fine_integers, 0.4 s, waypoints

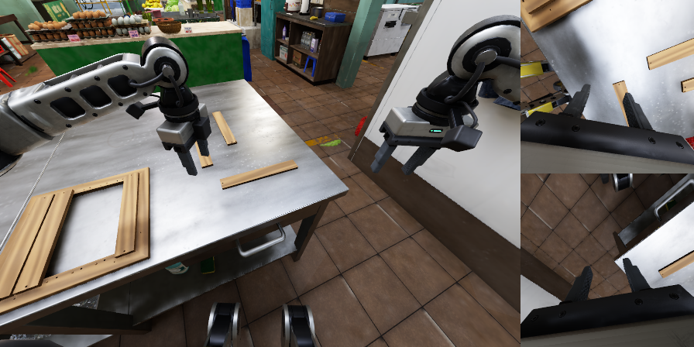R 389 -270 930, 0 0 -100, 7 100 0, 54. L 430 161 900, -1 1 -100, 98 -19 -1, 58. Base. Head 2 48. Camera 119 2 1197, 67 2 -74, 3 -100 0
38886,-27045,93041,1024,31358,-50,5434,42960,16090,90021,-24165,-19955,3,5833,0,0,0,262,8305

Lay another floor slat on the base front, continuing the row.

38899,-27055,93113,1026,31351,-35,5433,50421,2342,89981,-19757,-24433,-21,5833,4,-3,-3,263,8306
